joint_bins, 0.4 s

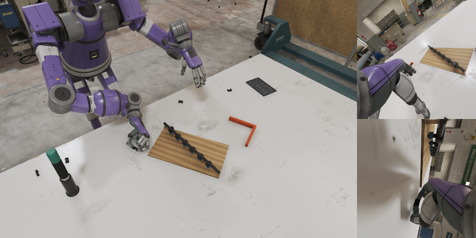R joints 92 18 -101 92 0 -96 43, 567 -97 765, 35 -78 -53, 91 41 -1, 8, tips 17 31 106, 18 64 107, 6 44 63, -10 42 56. L joints 62 40 -7 125 40 -107 27, 500 262 948, 0 0 -100, -100 0 0, 96, tips 15 12 123, 21 -106 124, 4 -106 125, -13 -107 122. Torso joints 369. Base. Camera 1214 -354 1596, -57 44 -69, 61 80 1

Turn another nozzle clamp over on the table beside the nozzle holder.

128 128 128 128 128 128 128 0 128 128 128 128 128 128 128 128 128 128 129 127 128 128 128 128 128 128 128 255 128 128 128 128 128 128 128 128 128 128 128 128 128 128 128 128
